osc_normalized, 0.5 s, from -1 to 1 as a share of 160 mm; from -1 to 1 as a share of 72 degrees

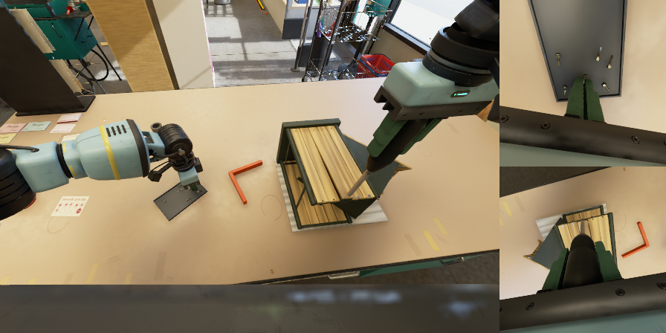R 391 -221 348, 1 1 -100, -12 99 0, 36. L 526 189 15, 0 0 -100, 90 43 0, 2. Base. Head 0 52. Camera 179 0 569, 62 0 -79, 0 -100 0

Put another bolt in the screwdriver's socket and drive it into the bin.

[-0.008, 0.007, 0.132, 0.000, 0.000, 0.000, 0.53, 0.000, 0.000, 0.000, 0.000, 0.000, 0.000, 1.00, 0.000, 0.000, 0.000, 0.000, 0.000]
